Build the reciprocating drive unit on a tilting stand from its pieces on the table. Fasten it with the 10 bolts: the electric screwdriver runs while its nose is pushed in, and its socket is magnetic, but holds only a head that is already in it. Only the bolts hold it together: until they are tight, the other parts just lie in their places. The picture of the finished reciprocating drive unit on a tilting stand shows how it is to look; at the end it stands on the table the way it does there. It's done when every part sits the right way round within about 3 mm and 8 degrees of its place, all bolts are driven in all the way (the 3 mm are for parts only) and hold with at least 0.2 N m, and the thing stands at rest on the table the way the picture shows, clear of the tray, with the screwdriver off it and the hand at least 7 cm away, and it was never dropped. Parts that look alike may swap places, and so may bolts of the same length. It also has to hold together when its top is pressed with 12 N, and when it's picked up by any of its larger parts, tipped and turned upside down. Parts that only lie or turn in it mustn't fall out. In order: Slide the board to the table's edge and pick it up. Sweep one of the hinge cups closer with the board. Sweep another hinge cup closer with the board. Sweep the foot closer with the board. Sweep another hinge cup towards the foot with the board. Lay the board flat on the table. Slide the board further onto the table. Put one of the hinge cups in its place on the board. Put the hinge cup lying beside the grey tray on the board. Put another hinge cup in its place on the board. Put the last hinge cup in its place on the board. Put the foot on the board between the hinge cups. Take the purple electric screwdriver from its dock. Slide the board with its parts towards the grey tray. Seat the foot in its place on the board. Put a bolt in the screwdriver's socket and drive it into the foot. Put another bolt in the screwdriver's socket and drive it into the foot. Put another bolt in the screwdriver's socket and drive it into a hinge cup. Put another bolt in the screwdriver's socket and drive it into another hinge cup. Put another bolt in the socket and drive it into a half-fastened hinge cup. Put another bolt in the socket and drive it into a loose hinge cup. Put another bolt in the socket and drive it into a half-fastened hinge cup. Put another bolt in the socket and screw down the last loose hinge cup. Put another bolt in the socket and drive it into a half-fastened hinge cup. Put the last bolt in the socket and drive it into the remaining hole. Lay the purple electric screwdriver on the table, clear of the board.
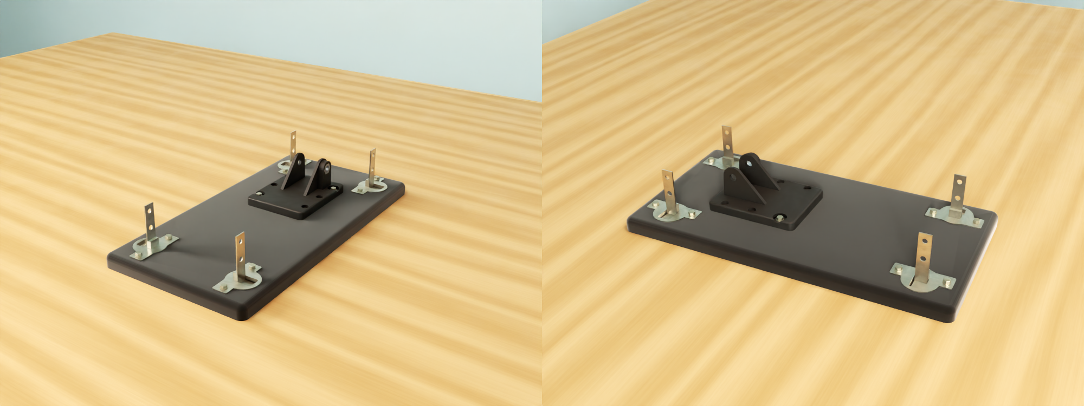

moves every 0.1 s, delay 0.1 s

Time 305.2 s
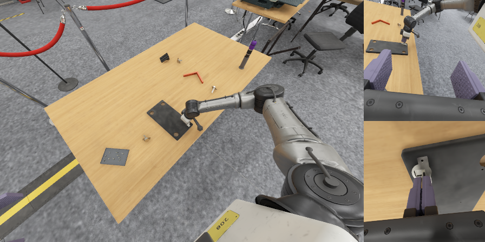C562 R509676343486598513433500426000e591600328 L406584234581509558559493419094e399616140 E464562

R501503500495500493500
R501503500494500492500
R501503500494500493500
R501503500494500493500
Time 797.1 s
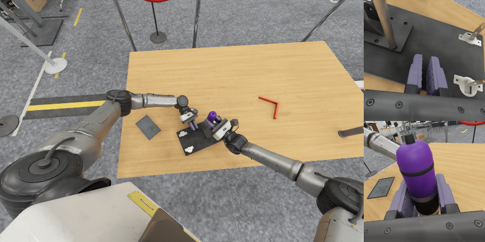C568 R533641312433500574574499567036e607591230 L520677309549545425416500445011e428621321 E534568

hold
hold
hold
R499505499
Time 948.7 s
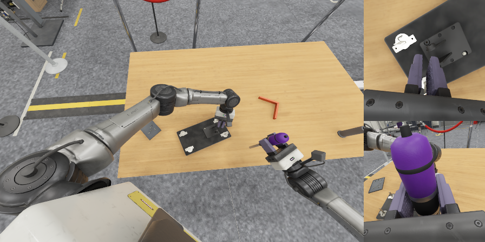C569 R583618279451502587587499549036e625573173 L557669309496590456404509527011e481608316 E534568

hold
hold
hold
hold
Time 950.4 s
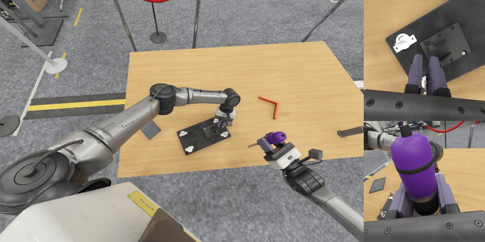C569 R580617280450502586586499550036e625573175 L557667309496590456404510527011e481607317 E534568

R459499520500496500500 L483489503497490498500
R455499521500496500500 L473493504494485496500
R453499520500496500500e495518532 L464498505492481494500
R454499519500496500500 L458502505490477494500
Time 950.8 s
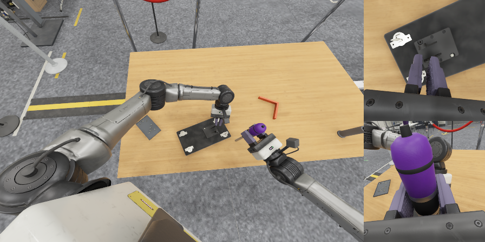C569 R561617290445502583583499555036e624582189 L548663311509587451402515510011e461610325 E534568

R455499520500496500500 L456503506488476494500e429513507
R456499520500496500500 L457502508487476494500
R456499520500496500500e487512539 L457502509485476494500
R456499519500496500500 L456503508484477494500
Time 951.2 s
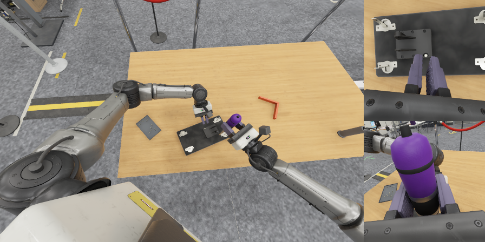C569 R544617297440502580580499560036e620588201 L531664313531577445405522476011e438614326 E534568

R455498519500496500500 L455503507483479494500
R455498519500496500500e480497545 L455502507482480494500
R456498520500496500500 L454503507481480495500
R456498520500496500500 L456503507481481495500
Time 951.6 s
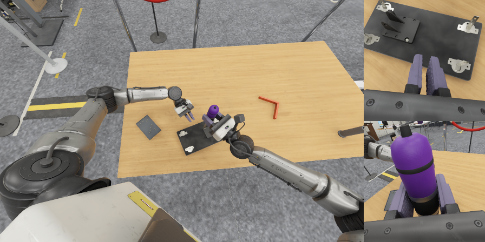C569 R524616306435502576576499565036e613589220 L512664316556559442421518442011e411617321 E534568

R455498520500496500500e472496542 L461503506481484494500
R456498519500496500500 L470501504483487495500
R462498518500497500500 L484499500488490497500
R470498514500498500500 L496498496492494498500
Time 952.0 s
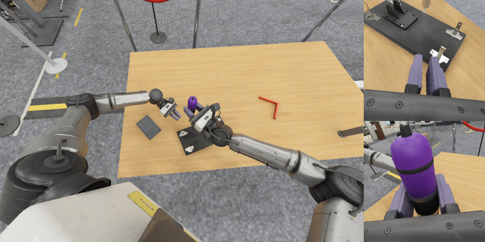C569 R502616316430502572572499570036e598589241 L494665319575537446441503420011e391618311 E534568

R480499509500498500500 L506497493496497498500
R489499505 L511497492499499499500
L510498494
L505499497
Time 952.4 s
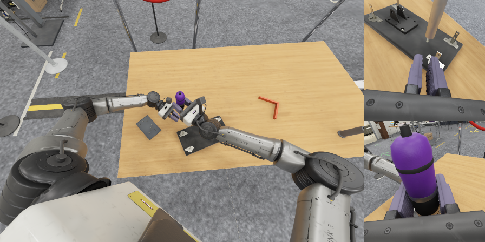C569 R494616319429502570570499571036e594590245 L496664317578533447444500417011e391619310 E534568

R500500500 L502499499
hold
hold
hold
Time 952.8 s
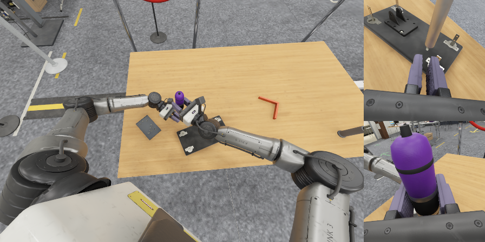C569 R494616319429502570570499571036e593590246 L497664316578533447444500417011e392619310 E534568

L500500501500500500503
hold
hold
hold
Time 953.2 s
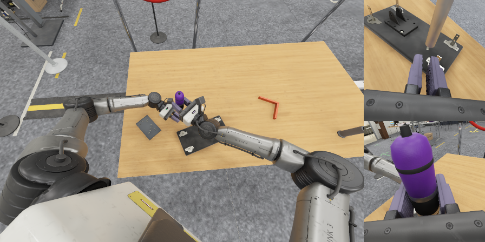C569 R494616319429502570570499571036e593590246 L497664316578533447444500417014e392619310 E534568

L500500500500500500495
hold
hold
hold
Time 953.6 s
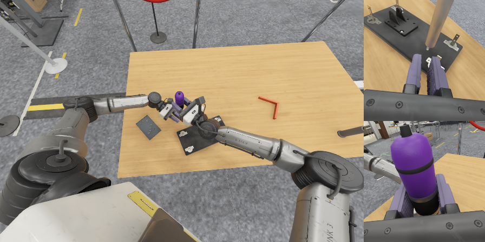C569 R494616319429502570570499571036e593590246 L497664316578533447444500417007e392619310 E534568

hold
hold
hold
hold
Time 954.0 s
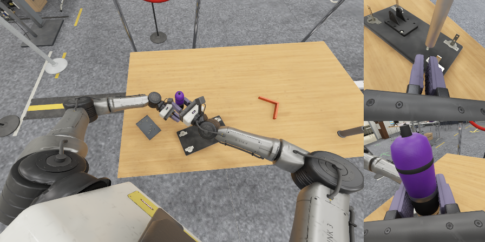C569 R494616319429502570570499571036e593590246 L497664316578533447444500417007e392619310 E534568

hold
hold
hold
hold
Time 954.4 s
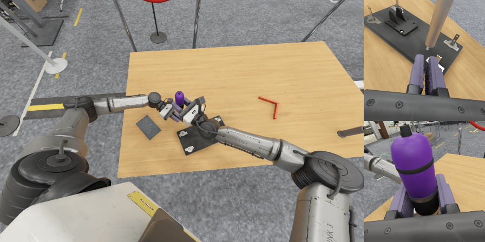C569 R494616319429502570570499571036e593590246 L497664316578533447444500417007e392619310 E534568

hold
hold
hold
hold
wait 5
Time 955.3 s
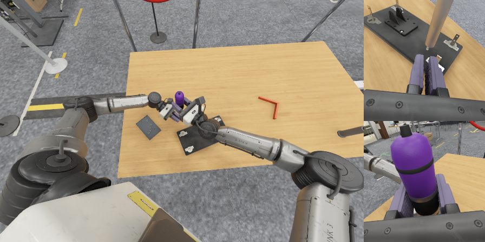C569 R494616319429502570570499571036e593590246 L497664316578533447444500417007e392619310 E534568

hold
hold
hold
hold
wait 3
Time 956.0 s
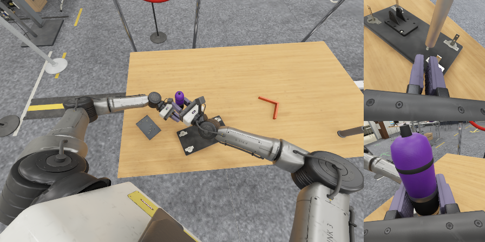C569 R494616319429502570570499571036e593590246 L497664316578533447444500417007e392619310 E534568

hold
hold
hold
hold
hold
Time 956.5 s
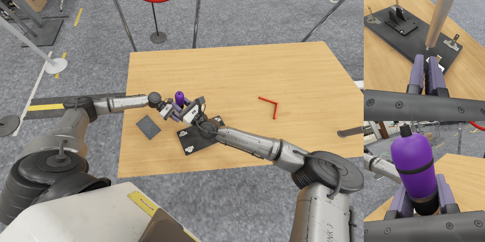C569 R494616319429502570570499571036e593590246 L497664316578533447444500417007e392619310 E534568

hold
hold
hold
hold
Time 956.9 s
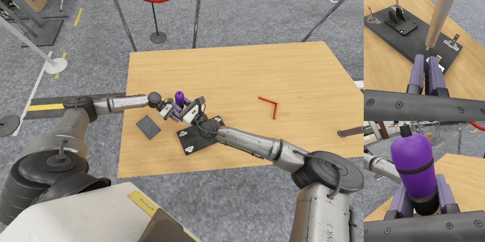C569 R494616319429502570570499571036e593590246 L497664316578533447444500417007e392619310 E534568

hold
hold
hold
hold
hold
